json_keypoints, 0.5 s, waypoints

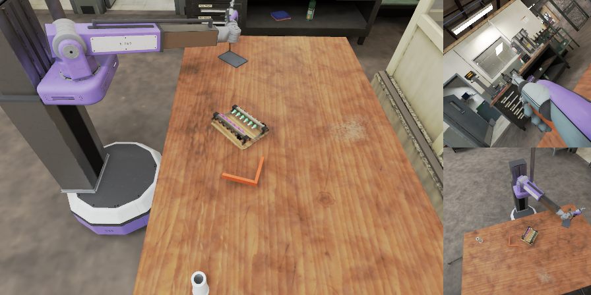R 628 544 973, -68 73 -3, 73 68 5, 0, tips 65 95 80, 22 30 64, 5 29 66, -11 29 68, -28 37 72. Base. Camera 653 -1021 1655, -1 66 -75, 100 2 0
{"arm": {"points": [709.4, 456.1, 976.6, 620.7, 537.4, 972.4, 635.3, 551.0, 973.3], "thumb": [64.8, 95.1, 79.7], "index": [21.9, 30.3, 64.0], "middle": [5.0, 28.7, 65.6], "ring": [-11.1, 29.2, 68.0], "little": [-27.6, 36.6, 72.3]}, "base": [0.0, 0.0, 0.000]}

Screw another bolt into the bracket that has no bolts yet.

{"arm": {"points": [710.2, 456.4, 976.2, 621.4, 537.6, 972.3, 636.0, 551.2, 973.3], "thumb": [64.7, 96.1, 80.1], "index": [21.7, 32.0, 59.9], "middle": [5.0, 31.3, 58.9], "ring": [-11.5, 30.3, 61.5], "little": [-27.7, 36.7, 70.1]}, "base": [0.1, -0.3, 0.000]}
